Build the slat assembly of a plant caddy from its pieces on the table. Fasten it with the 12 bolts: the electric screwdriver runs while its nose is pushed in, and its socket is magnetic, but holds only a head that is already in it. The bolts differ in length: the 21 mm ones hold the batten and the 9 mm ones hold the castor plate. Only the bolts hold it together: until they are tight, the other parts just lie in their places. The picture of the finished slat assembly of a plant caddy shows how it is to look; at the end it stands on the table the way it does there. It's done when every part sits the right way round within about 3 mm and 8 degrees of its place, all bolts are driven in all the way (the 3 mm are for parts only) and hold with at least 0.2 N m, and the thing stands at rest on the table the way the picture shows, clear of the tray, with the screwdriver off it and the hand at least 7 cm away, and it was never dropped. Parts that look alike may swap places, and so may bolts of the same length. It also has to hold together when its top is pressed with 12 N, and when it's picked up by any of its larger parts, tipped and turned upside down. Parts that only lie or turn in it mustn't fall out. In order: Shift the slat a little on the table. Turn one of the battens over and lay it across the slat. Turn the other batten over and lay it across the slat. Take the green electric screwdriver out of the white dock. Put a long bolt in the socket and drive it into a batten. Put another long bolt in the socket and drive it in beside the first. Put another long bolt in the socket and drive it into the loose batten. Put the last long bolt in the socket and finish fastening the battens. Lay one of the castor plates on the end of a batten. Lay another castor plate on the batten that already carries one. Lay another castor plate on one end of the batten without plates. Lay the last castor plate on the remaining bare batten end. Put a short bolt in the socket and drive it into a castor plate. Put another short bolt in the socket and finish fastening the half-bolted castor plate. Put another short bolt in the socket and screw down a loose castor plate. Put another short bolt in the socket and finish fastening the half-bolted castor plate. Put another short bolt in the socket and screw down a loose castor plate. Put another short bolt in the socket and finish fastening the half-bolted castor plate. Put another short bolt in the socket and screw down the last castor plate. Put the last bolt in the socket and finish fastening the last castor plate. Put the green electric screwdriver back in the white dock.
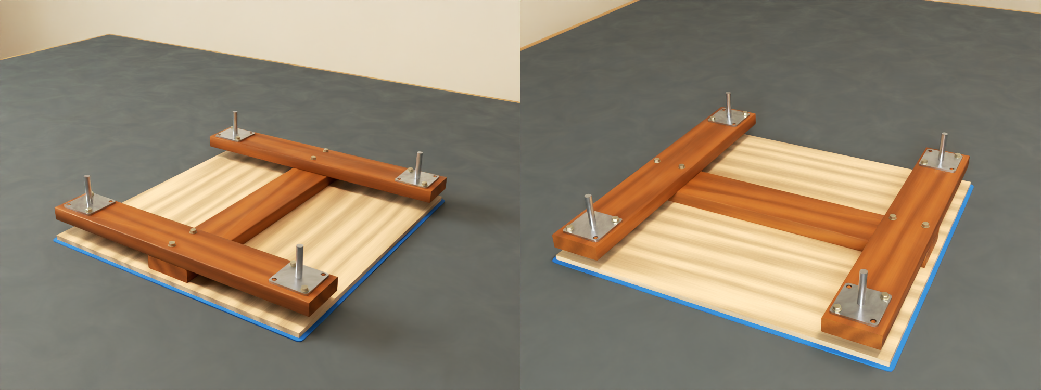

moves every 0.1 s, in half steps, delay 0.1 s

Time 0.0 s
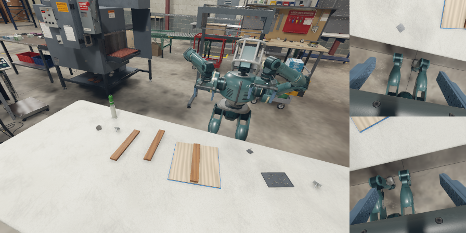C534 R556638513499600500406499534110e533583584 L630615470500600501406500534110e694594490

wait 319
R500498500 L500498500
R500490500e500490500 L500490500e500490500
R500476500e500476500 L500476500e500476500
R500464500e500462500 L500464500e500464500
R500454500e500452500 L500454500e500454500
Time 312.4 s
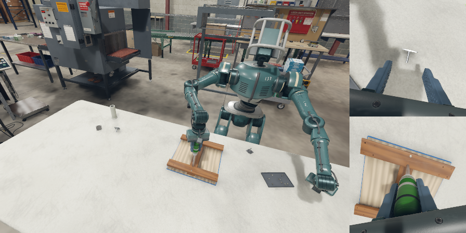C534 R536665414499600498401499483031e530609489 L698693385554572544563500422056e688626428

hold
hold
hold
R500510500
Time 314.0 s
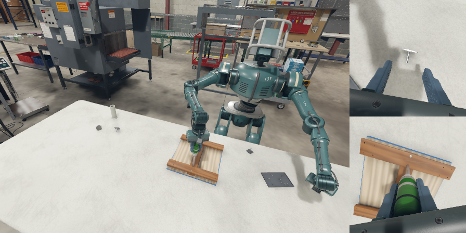C534 R536666414499600498401499483031e530609489 L698693385554572544563500422056e688626428

hold
R500510500
hold
hold
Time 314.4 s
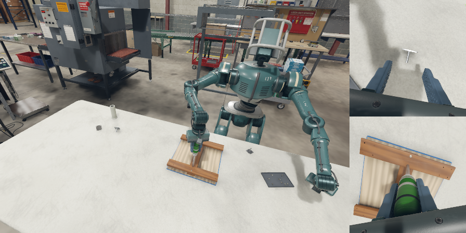C534 R536666414499600498401499483031e530609489 L698693385554572544563500422056e688626428

R500510500
hold
hold
R500510502
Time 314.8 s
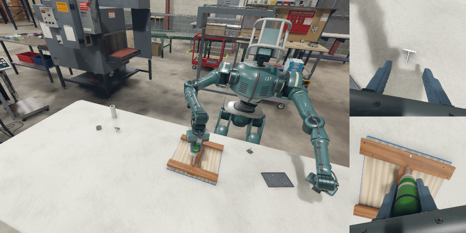C534 R536666414499600498401499483031e530609489 L698693385554572544563500422056e688626428

hold
R500510500
hold
R500510500
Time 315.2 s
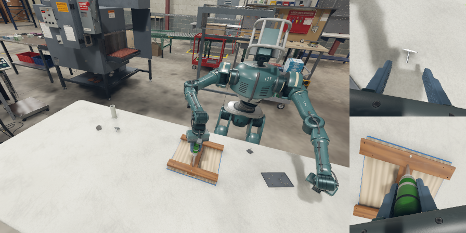C534 R536666414499600498401499483031e530609489 L698693385554572544563500422056e688626428

hold
hold
R500510500
hold
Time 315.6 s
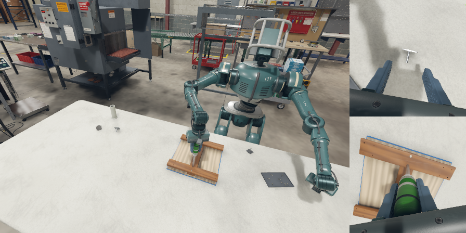C534 R536666414499600498401499483031e530609489 L698692385554572544563500422056e688626428

R500510500
hold
hold
hold
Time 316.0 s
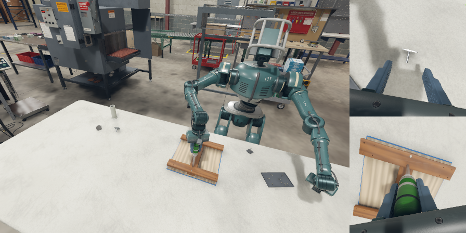C534 R536666414499600498401499483031e530609489 L698692385554572544563500422056e688626428

hold
hold
hold
hold
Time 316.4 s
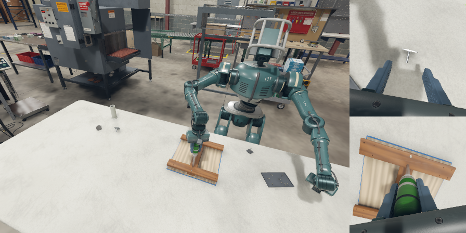C534 R536666414499600498402498482031e530609489 L698693385554572544563500422056e688626428

hold
hold
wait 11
R500504502
R500500502
